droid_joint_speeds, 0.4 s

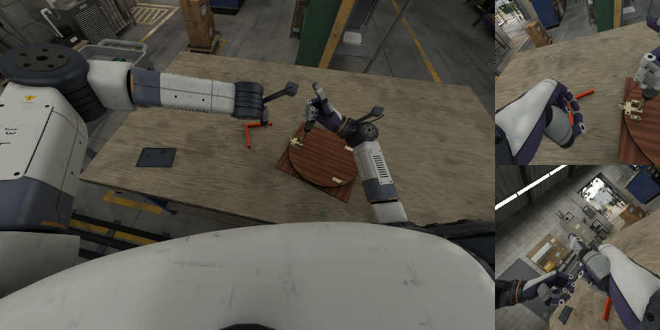R joints 3 32 6 97 126 -56 3, 515 -232 228, -4 100 9, 98 2 17, 0, tips 68 94 80, 22 36 66, 5 32 59, -11 29 56, -27 36 68. L joints 94 10 -103 103 48 -66 113, 521 -126 179, 0 -34 -94, -100 0 0, 0, tips 18 -37 106, 19 -57 108, 6 -44 74, -10 -40 66, -22 -39 60. Torso joints 673. Base. Camera 116 -9 608, 49 -6 -87, -13 -99 0

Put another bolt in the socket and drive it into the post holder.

[0.00, -0.01, 0.00, -0.02, 0.00, -0.01, -0.02, 1.00, 0.000, 0.000, 0.000, 0.000, 0.000, 0.000, 0.000, 0.000, 0.000, 0.000, 0.000, 0.000, 0.000, 0.000, 0.000, 0.00, 0.00, 0.00, 0.00, 0.00, 0.00, 0.00, 1.00, 0.000, 0.000, 0.000, 0.000, 0.000, 0.000, 0.000, 0.000, 0.000, 0.000, 0.000, 0.000, 0.000, 0.000, 0.000, 0.000, 0.000, 0.000, 0.000]
